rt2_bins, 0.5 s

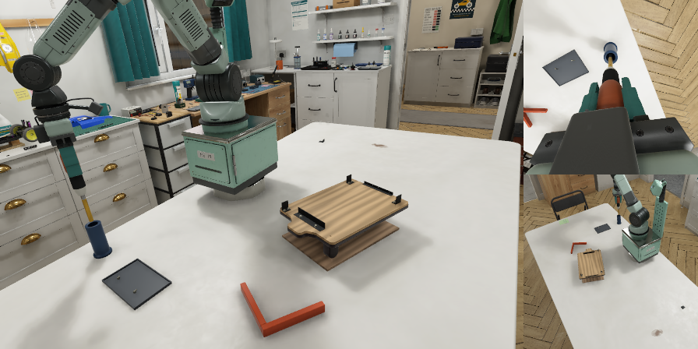R -83 -480 252, 1 0 -100, -95 32 -1, 34. Camera 717 -763 517, -57 71 -41, 80 59 -8

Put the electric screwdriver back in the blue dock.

0 129 128 82 128 128 128 189
